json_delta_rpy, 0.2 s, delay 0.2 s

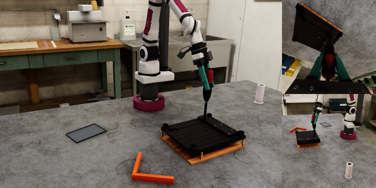R 375 96 214, 32 19 -93, -50 86 0, 34. Camera 1182 -538 537, -87 36 -34, 38 92 0

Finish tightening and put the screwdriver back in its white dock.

{"arm": {"position": {"x": -0.1, "y": 0.0, "z": 1.9}, "grip": 0.00}}
